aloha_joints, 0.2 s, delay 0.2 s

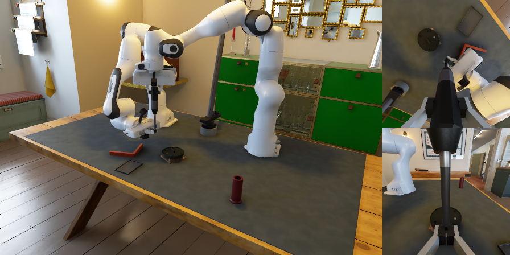R joints 25 28 -14 147 102 95 7, 401 -98 116, 0 100 0, 100 0 0, 2. L joints 57 3 -4 117 0 60 93, 400 -88 323, 0 -1 -100, 64 -76 1, 32. Camera 1394 772 633, -79 -51 -35, -55 83 3
[0.994, 0.049, -0.075, 2.034, 0.005, 1.054, 1.615, 0.40, 0.429, 0.488, -0.250, 2.574, 1.788, 1.662, 0.117, 0.02]

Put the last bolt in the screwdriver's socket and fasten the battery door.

[0.994, 0.052, -0.075, 2.037, 0.008, 1.053, 1.613, 0.00, 0.428, 0.492, -0.249, 2.571, 1.787, 1.665, 0.115, 0.00]
